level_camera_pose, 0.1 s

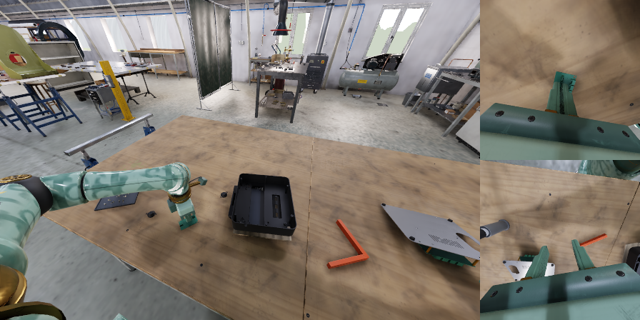R 453 331 82, -1 100 0, -100 -1 4, 46. L -193 535 343, -1 100 0, 51 0 -86, 4. Base. Head 22 38. Camera 555, 0 61 79, 100 0 0
R613583271499600500400499504046 L452634336499600500551500414004 B500500500 E500500

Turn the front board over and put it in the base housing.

R612582271495600501400495507051 L451632336499600500551500414000 E499500
